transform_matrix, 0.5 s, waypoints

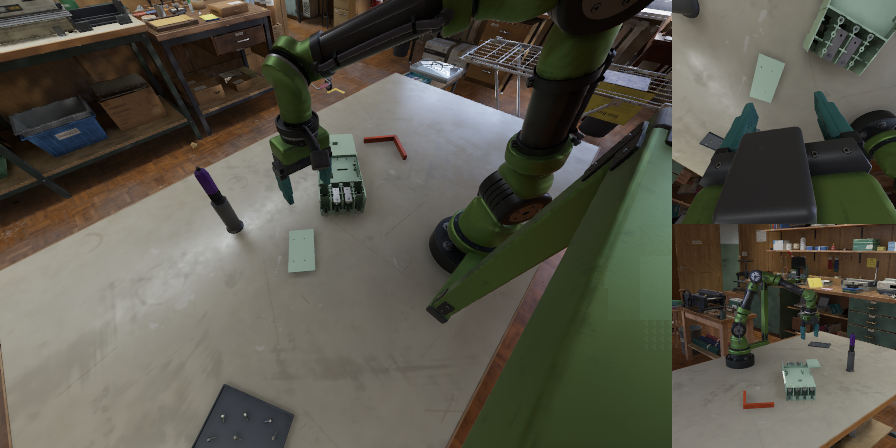R 317 250 192, 0 0 -100, -13 -99 0, 82. Camera 31 449 536, 41 -41 -81, -71 -71 0
matrix: 0.991 -0.135 -0.003 0.317 -0.135 -0.991 -0.001 0.250 -0.003 0.001 -1.000 0.192; gripper: 0.082

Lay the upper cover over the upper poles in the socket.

matrix: 0.773 -0.634 0.004 0.303 -0.634 -0.773 0.002 0.306 0.002 -0.004 -1.000 0.054
